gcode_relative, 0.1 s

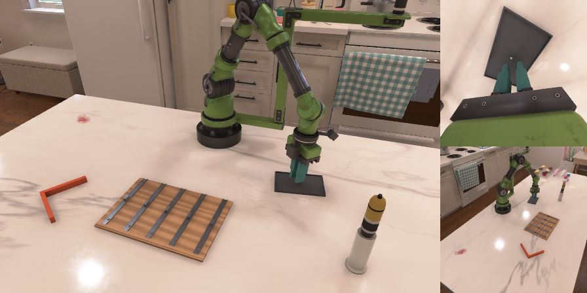R 197 317 37, 3 -4 -100, 70 71 -1, 16. Camera 988 351 632, -79 -28 -54, -33 95 -1

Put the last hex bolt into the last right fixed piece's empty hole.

G91 G1 X-0.1 Y0.9 Z0.0 A0.0 B0.0 C5.2 S11.3
